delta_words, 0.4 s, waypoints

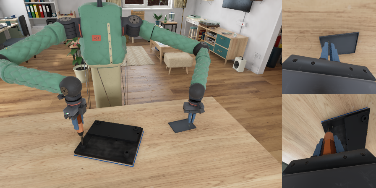R -293 574 673, -1 100 0, 26 0 97, 31. L 313 703 869, 0 100 1, -100 0 2, 8. Base. Camera 758, 1 51 86, 100 -1 0

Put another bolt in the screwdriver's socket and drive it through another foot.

R down 5 tipaway 0 close 31 L right 0 open 1 B500500500
